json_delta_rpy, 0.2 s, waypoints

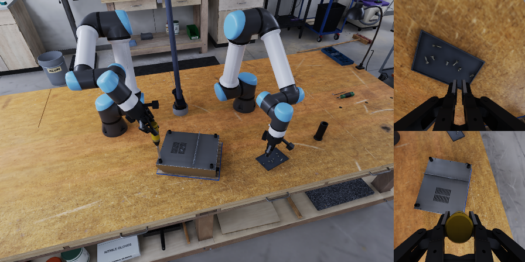R 444 -188 293, 10 47 -87, 98 -20 1, 36. L 531 354 69, -4 -3 -100, 69 -73 -1, 8. Camera 1235 -185 999, -71 17 -69, 25 97 -2

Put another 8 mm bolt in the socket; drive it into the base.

{"right": {"position": {"x": -0.3, "y": -0.2, "z": 0.8}, "grip": 0.31}, "left": {"position": {"x": -0.5, "y": 1.8, "z": -3.0}, "rotation": {"roll": 0.0, "pitch": 0.0, "yaw": -10.5}, "grip": 0.11}}
